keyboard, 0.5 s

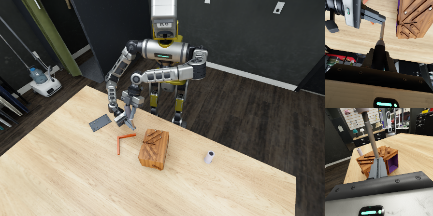R -205 816 502, 71 9 -70, -70 1 -71, 2. L -201 673 494, -30 84 -45, 83 0 -56, 29. Base. Camera 1000, -3 78 62, 100 3 0

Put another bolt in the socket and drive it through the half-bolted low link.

R> r9 x2 L> x10
